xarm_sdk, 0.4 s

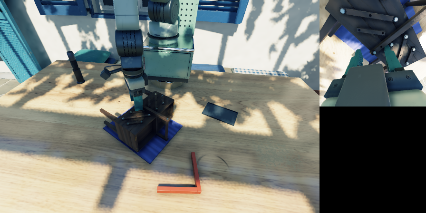R 388 -85 129, 1 -1 -100, 87 50 0, 55. Camera 816 61 502, -74 -9 -66, -14 99 1
arm.set_servo_cartesian([387.6, -84.6, 128.5, 179.7, 0.5, 119.9])
arm.set_gripper_position(501)

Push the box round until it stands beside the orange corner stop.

arm.set_servo_cartesian([386.6, -83.7, 125.7, 181.5, 0.2, 118.6])
arm.set_gripper_position(506)
